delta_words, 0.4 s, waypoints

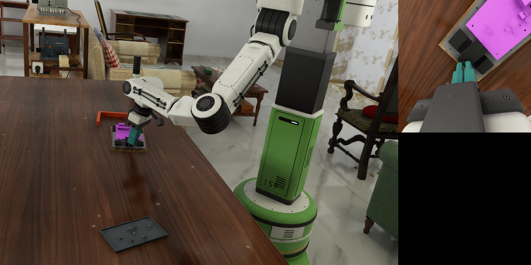R -173 586 1350, -22 97 9, 39 0 92, 6. Base. Camera 629, 5 36 93, 99 -13 0

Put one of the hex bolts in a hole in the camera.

R right 0 open 15
